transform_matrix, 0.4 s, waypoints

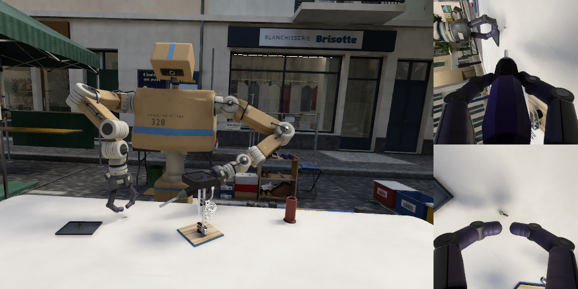R 385 -103 32, -7 10 -99, -86 50 11, 9, tips 0 -13 130, 0 13 131. L 321 151 107, 43 -82 -37, -16 34 -93, 27, tips 0 23 145, 0 -20 146. Base. Camera 1155 258 409, -99 -3 -14, -4 100 4
right matrix: -0.511 -0.857 -0.069 0.385 -0.858 0.504 0.098 -0.103 -0.049 0.109 -0.993 0.032; gripper: 0.009; thumb: 0.000 -0.013 0.130; index: 0.000 0.013 0.131
left matrix: -0.888 -0.163 0.429 0.321 -0.459 0.336 -0.823 0.151 -0.010 -0.928 -0.373 0.107; gripper: 0.027; thumb: 0.000 0.023 0.145; index: 0.000 -0.020 0.146
base: 0.000 0.000 0.000

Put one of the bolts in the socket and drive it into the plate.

right matrix: -0.046 -0.998 -0.034 0.383 -0.998 0.044 0.041 -0.098 -0.039 0.036 -0.999 0.029; thumb: 0.000 -0.012 0.130; index: 0.000 0.013 0.130
left matrix: -0.888 -0.162 0.429 0.320 -0.459 0.335 -0.823 0.151 -0.010 -0.928 -0.372 0.108; gripper: 0.012; thumb: 0.000 -0.003 0.134; index: 0.000 0.015 0.127
